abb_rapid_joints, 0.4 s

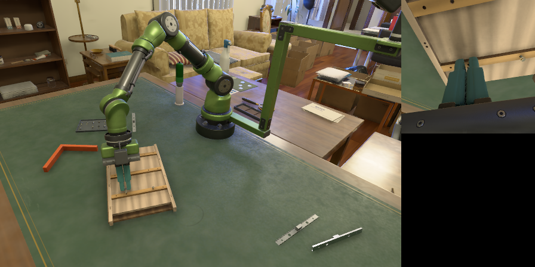R joints 18 43 36 92 -27 49 -60, 493 118 819, 13 27 -95, -91 42 0, 6. Camera 721 629 1331, -60 -60 -53, -73 69 5
MoveAbsJ [17.8,43.4,36.0,91.5,-26.9,48.7,-60.2], vmax, fine, tool0;
g_MoveTo 6.0;

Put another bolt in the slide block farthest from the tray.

MoveAbsJ [17.8,43.7,35.8,92.0,-26.8,47.9,-59.8], vmax, fine, tool0;
g_MoveTo 0.1;
